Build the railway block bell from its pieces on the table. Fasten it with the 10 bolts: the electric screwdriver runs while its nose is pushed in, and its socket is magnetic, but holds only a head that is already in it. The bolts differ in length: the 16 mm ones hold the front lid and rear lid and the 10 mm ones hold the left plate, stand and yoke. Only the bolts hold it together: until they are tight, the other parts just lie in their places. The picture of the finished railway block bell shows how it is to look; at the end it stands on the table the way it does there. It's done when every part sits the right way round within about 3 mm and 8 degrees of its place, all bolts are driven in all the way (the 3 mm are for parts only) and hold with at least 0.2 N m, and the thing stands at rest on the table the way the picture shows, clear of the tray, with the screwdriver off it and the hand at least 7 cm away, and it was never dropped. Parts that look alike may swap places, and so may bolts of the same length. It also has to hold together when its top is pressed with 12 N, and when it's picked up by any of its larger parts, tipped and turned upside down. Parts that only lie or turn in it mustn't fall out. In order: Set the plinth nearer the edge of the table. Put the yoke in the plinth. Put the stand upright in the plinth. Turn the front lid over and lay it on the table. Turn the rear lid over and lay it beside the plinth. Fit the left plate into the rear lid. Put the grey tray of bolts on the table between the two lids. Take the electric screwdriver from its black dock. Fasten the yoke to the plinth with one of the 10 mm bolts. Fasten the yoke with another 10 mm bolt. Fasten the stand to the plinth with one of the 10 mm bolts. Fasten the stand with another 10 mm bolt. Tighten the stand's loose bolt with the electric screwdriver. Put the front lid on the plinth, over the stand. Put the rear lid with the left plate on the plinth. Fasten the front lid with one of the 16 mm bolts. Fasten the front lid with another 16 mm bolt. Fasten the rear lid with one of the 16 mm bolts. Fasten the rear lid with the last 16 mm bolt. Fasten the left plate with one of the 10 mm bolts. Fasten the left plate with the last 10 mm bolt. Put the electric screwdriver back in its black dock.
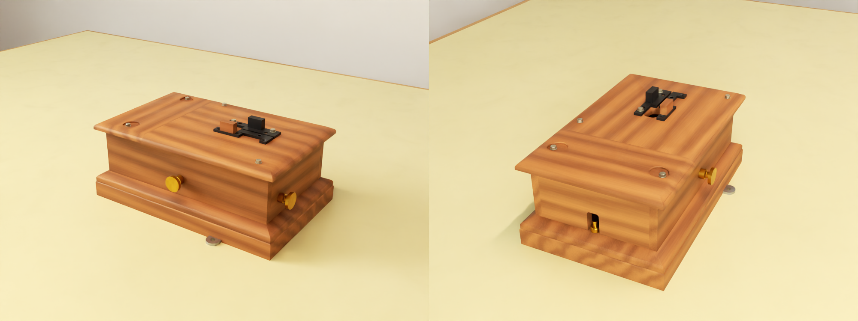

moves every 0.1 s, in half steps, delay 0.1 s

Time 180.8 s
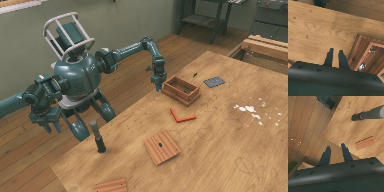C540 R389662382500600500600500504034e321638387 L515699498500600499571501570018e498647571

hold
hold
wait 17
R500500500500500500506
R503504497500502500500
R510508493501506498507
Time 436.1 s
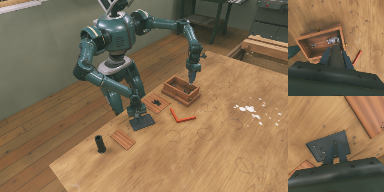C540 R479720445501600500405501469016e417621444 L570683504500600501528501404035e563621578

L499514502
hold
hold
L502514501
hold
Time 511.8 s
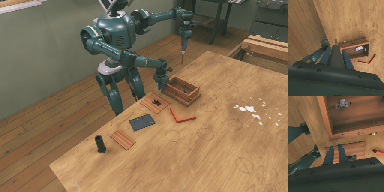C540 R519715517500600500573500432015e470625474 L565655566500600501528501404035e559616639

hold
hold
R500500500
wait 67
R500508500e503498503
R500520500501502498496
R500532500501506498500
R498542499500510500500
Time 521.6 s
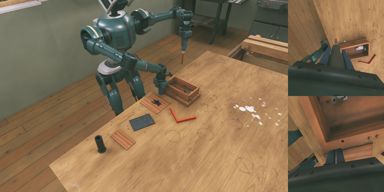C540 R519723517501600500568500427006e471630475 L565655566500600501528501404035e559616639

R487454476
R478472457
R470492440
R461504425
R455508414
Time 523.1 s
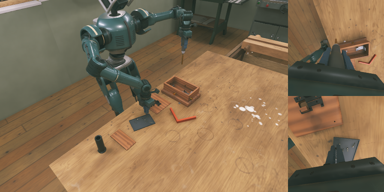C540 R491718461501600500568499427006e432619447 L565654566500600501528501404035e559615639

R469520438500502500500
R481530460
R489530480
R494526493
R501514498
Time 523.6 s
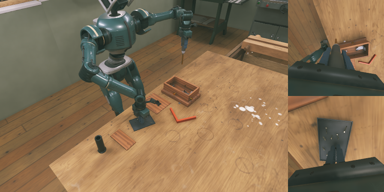C540 R484724447500600500568500426006e423625446 L565654566500600501528501404035e559616639

R500506500500500500514
R500500500501500498506
R500500500
hold
hold
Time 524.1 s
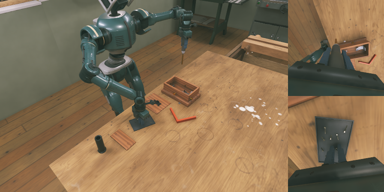C540 R484726447501600501568500426012e423626446 L565655566500600501528501404035e559616639

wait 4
R500494500
R500486500500500500506
R495478496
R487476490500500500504
R485480489
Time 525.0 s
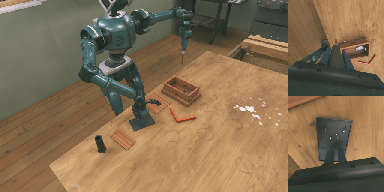C540 R484724446501600501568500426012e422625445 L565655566500600501528501404035e559616639

R489484491
R494490495
hold
hold
hold
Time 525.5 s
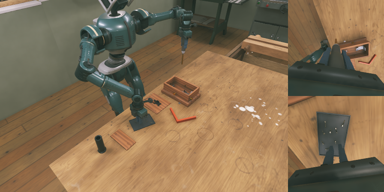C540 R481720444501600501568500426016e419623445 L565655566500600501528501404035e559616639

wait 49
R500500500500500500495
R500506500e508496501
R500514500500500500493 Le500500500
R500522500
R497530501
R500524500
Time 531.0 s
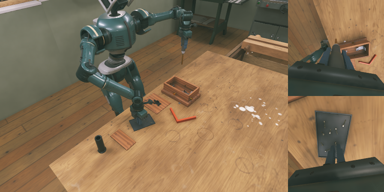C540 R481724444501600501568500426007e420624445 L565655566500600501528501404035e559616639

R500518500
R500510500
hold
hold
R500504500500500500493
hold
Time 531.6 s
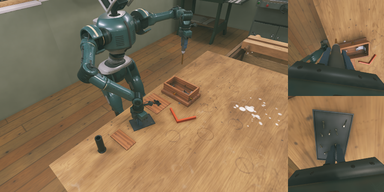C540 R481726444501600501568500426007e421626445 L565655566500600501528501404035e559616639

hold
hold
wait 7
R501502498 L497498497
R501492498 L492498488
R502480501 L480496476
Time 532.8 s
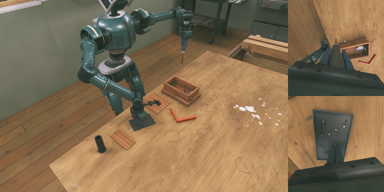C540 R481726445501600501568500426002e421626445 L565655566500600501528501404035e559616639

R505460509504500495500 L466494458
R511452520510498492500 L452494441
R522458539519498482500e473484497 L440492424
R534470557528498473500 L434492418
R543474574536498464500 L431490414
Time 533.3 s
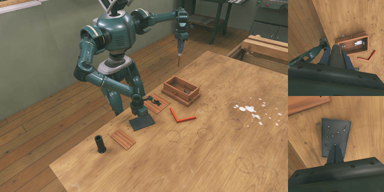C540 R485717450510599510569500427002e415622444 L553653551500600501528501404035e565615620

R549472586540498459500 L431490416
R552468589542498455500 L431490414
R552466589544498456500 L433490415
R552464589545498454500 L431490414e489484394
R550464588543498454500 L431490416
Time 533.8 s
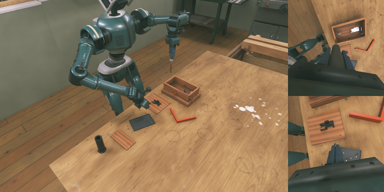C540 R496710471540582541570501429002e408630445 L537651531500600501528501404035e567614597

R548464588540498455500 L432490417
R544464582539498458500 L434490418
R538470572534498463500 L440494424
R531474558530500468500e501564531 L448496435
R525478546525500474500 L460500449
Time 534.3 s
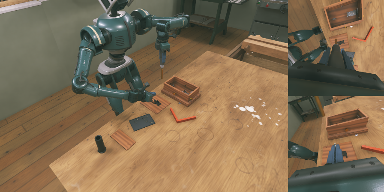C540 R508701492563542565572500430002e404649451 L520650509500600501528501404035e559610570

R519482535518500480500 L472508465
R513490525512500488500 L486514483
R507494514508500493500 L496514494
R504496506
hold
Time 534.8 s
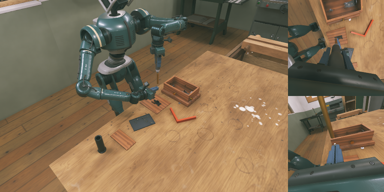C540 R513697501568521570572499430002e405659457 L513652501500600501528501404035e555610562

L500498500
hold
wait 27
L500502500
L498510499
L498518499
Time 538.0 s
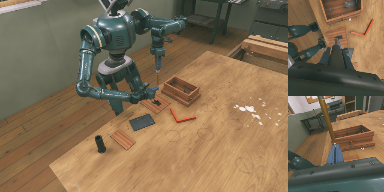C540 R513697501568521570572499430002e405659457 L513653501500600501528501404035e555611562

L500518500
L501514498
L501512498
L500512500
L500512500
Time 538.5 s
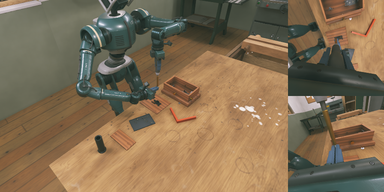C540 R513697501568521570572499430002e405659457 L513657500499600501528501404035e555613562

L500510500
hold
hold
hold
hold
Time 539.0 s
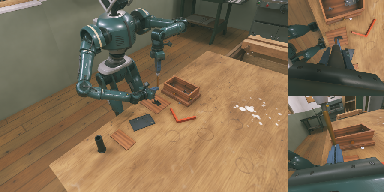C540 R513697501568521570572499430002e405659457 L513658500500600501528501404035e555613562

L499502502
L499498502
R500496500501500498500 L500496500
L500496500
hold
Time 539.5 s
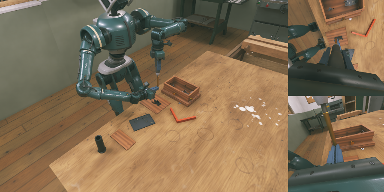C540 R513697501568521570572499430002e405659457 L513657500500600501528501404035e555613562

hold
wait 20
R499500502500500500514
R499500502500500500508 L498496499
L498492499
L500490500
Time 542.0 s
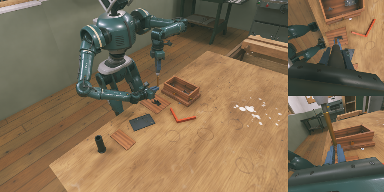C540 R513696501568520570572499430014e405659457 L513657500500600501528501404035e555613562

hold
hold
hold
R494500493 L504494506
R485496484 L511490514
R475496473503502508500 L526488525
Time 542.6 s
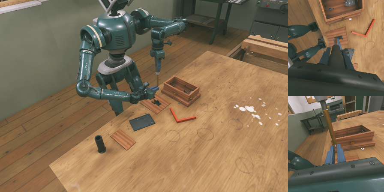C540 R512697501568520570572499430009e404659457 L513656501500600501528501404035e555612562

R469496466505506518506 L542490534
R472504465511512534500 L558496546
R477512472516518547500 L570502554
R482514477518520552500 L578506560
R482514477519522555500 L579508562
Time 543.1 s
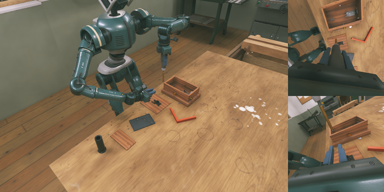C540 R506697493568531566563520425015e399651453 L525655511500600500528501404035e562613575

R481516474520524557500 L575508558
R478516475520524557500e518436475 L570506554
R478514475518528557500 L555518543
R479514473515534553500 L539536531
R481514474514538552500 L521552516
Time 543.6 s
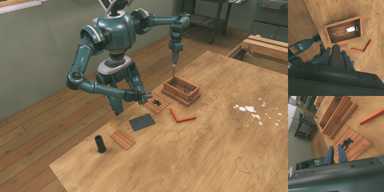C540 R501701486561553559526557422015e402636447 L544658525500600500528500404035e567616596

R481516474514540552500 L508558506
R481514474514540552500 L502560501
R478516475513540550500 L500554500
R477514472511542549500e529450498 L500538500e499510502
R477514472508544545500e522464499 L500524500
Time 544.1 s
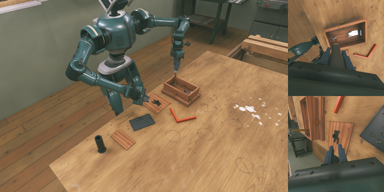C540 R495705479550573547470565431015e409619444 L547673527500600501528501404035e567623600

R479514473505548542500e520468500 L500510500
R479514473503552541500e521470503 Le500504500
R479512473503554541500e519476502
R477512472502554540500e514486502
R479508473501554538500e513492501
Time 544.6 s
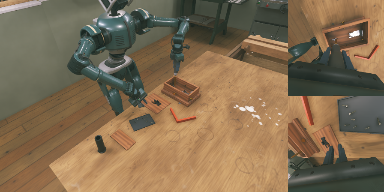C540 R489708471534589530418544463015e414611444 L547677527499600501528501404035e567623600

R477514474499554537500e506506501
R480512471496556533500e500514500
R479512473493558530500e495522498 Le500500500
R477510472490560526500e492528499
R477510472488560526500e492532499 Le500494500
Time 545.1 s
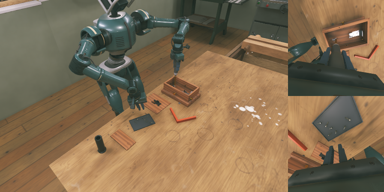C540 R484711465519597516402518503015e415613444 L547676527500600501528501404035e567624600

R478512475489556524500e498534499
R480508476488552521500
R483522484492540518500
R492530490495526511500
R494534495498512505500
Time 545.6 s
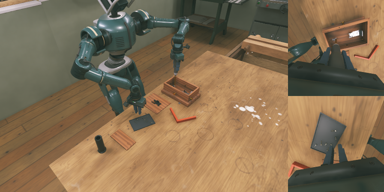C540 R479716458501600500413501550015e417620444 L547676527500600501528501404035e567624600

R498526499499504502500
R500514500
hold
hold
hold
